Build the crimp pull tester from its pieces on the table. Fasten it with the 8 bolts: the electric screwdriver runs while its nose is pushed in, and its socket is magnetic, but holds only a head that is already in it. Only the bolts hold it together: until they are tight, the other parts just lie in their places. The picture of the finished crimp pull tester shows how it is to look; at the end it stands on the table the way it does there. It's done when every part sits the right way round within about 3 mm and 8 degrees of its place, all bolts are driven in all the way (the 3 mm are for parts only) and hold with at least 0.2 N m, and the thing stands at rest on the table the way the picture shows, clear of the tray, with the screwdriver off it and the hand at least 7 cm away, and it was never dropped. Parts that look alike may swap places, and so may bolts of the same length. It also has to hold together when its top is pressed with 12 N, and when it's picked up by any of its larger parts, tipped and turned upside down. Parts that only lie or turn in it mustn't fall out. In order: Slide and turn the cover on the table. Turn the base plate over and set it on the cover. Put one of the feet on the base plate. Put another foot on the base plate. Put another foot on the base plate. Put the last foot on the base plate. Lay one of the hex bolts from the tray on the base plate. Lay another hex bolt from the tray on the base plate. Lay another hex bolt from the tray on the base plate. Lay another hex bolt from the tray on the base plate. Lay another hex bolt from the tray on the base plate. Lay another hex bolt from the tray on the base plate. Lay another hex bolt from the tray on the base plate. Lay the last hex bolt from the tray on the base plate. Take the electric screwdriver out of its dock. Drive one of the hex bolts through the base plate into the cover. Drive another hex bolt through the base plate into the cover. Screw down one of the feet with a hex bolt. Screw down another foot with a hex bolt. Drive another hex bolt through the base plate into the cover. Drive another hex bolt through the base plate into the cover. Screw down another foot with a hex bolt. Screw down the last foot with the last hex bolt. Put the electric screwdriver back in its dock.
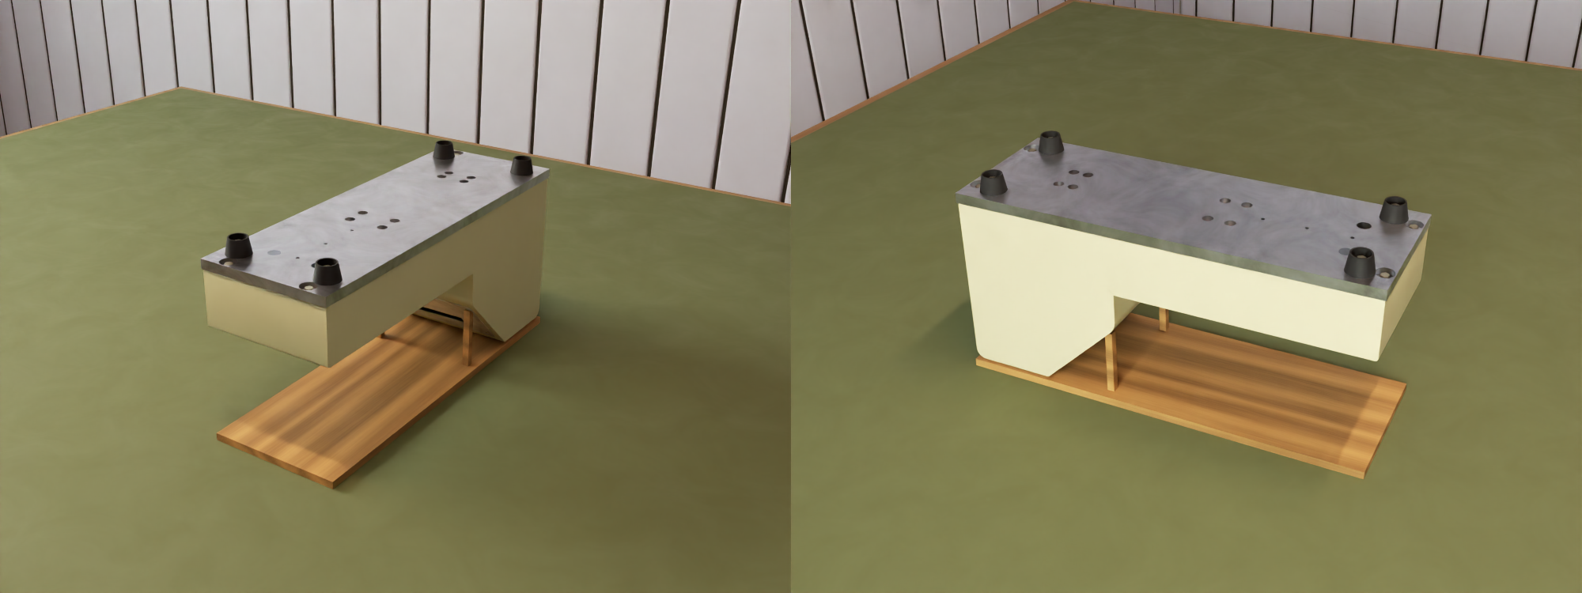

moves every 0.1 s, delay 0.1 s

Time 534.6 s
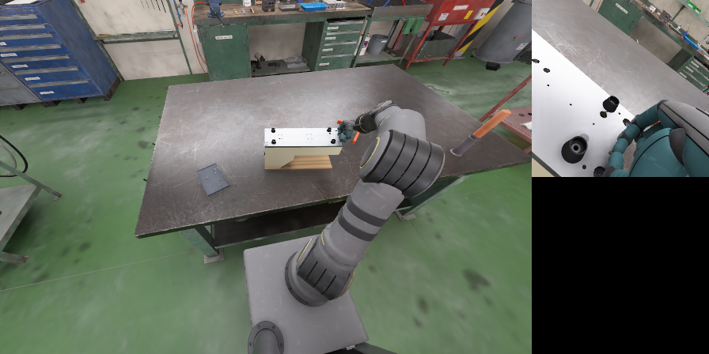C554 R575623388485599501497498600000t515532590i517543591m505538554e551555296

R497501500
R496502500i500499499m500500503
R496501501
R496501501m500500502
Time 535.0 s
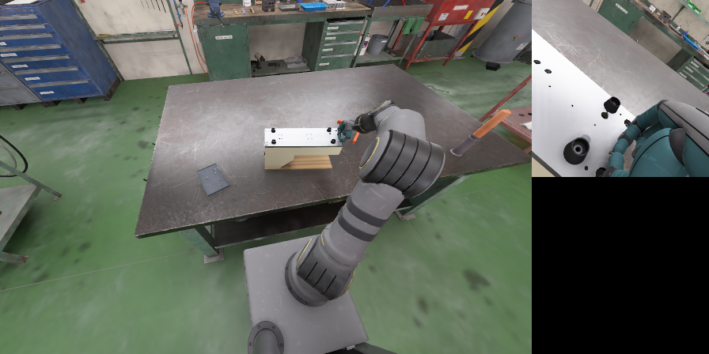C554 R574623387485599501498498600000t515532590i516543591m505537557e551554296

R496501501
hold
Rm500500501
R499502500t501500500
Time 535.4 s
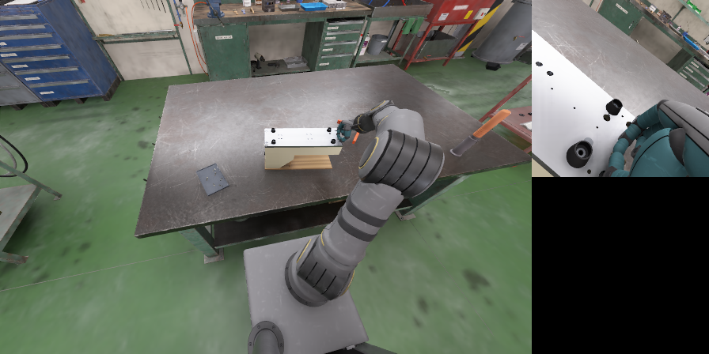C554 R574623388485599501498498600000t515532590i516543591m505537559e550554296

R500501500
hold
hold
hold
Ri500499500
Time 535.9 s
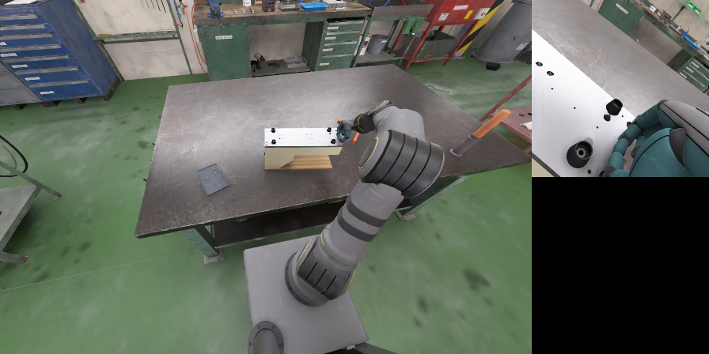C554 R574623388485599501497498600000t515532590i516543591m505537559e550554296

hold
hold
hold
Ri500501500
Rt500499500
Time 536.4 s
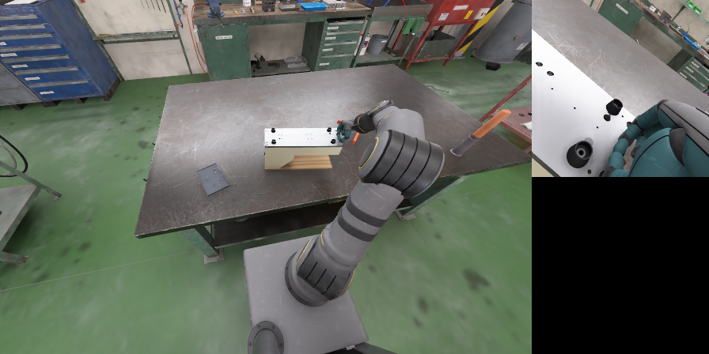C554 R574623388485599501497498600000t515532590i516543591m505537559e550554296

Rt500497500i500502500
Ri500502500
hold
Ri500502501
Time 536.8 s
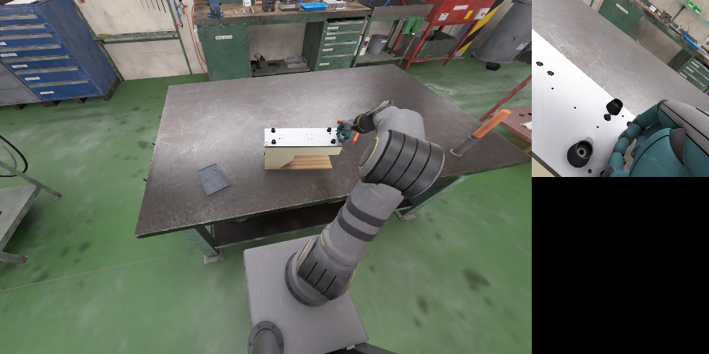C554 R574624387485599501497498600000t515530589i516545591m505537559e550554295

hold
R500499500
R500496500t500497501i499503501
R500493501i499504501
R499489501t500499500i499504500
R499491501t500501500m500500502
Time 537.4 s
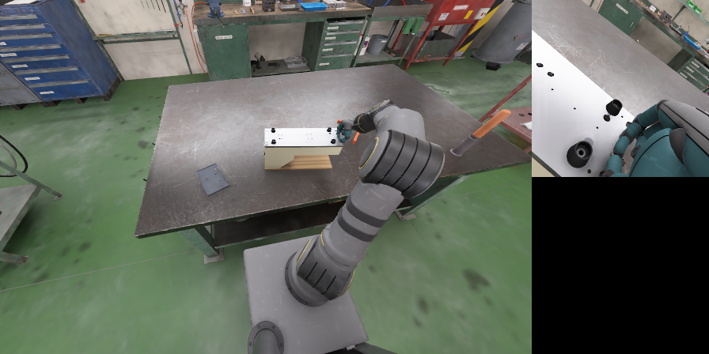C554 R574622387485599501497499600002t515528590i516548592m505537559e550554295

hold
hold
Rm500500502
hold
hold
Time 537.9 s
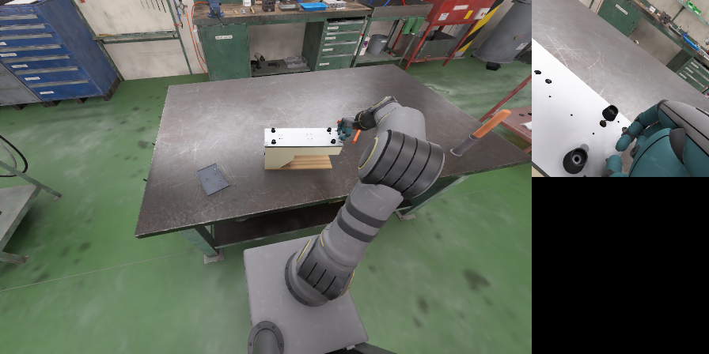C554 R573620388485599501497498600002t515529590i515550591m505537562e550554295

hold
Rt499499500
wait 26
R495495500500499500500
R485489499500495500500
R471479498501491499500i500501500
R459471496501486499500
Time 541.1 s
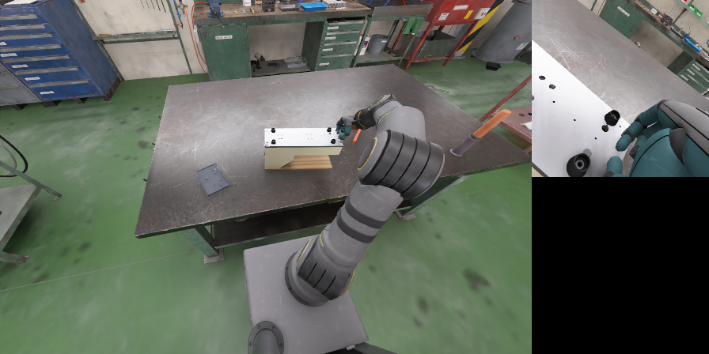C554 R571619387485599501495498600003t514528590i515550591m505537562e549553294

R450464495501484498500
R445463493501482498500
R442465493501481498500
R439469493501480499500
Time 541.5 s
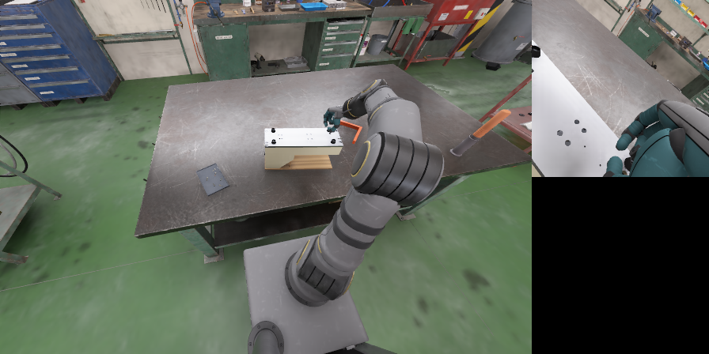C554 R553606385488599500474497597003t514528590i515551592m505537562e542550289

R437474493501479499500
R435479493501479499500
R434485492502478499500
R434490492502478499500
